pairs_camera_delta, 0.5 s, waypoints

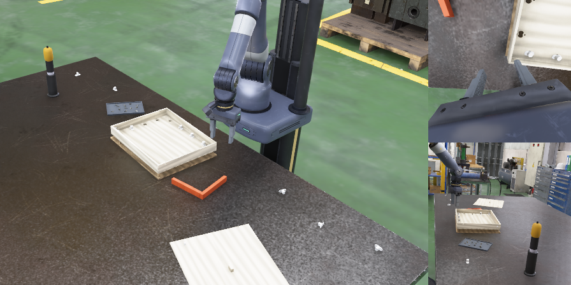R 27 -20 1853, -5 84 54, -89 -28 35, 60. Base. Camera 1062, 5 -84 -54

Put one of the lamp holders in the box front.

position x=+1 y=+1 z=-1 rotation rx=+0.1 ry=-0.1 rz=+0.1 | base forward=-2 left=+129 turn_left=-0.1
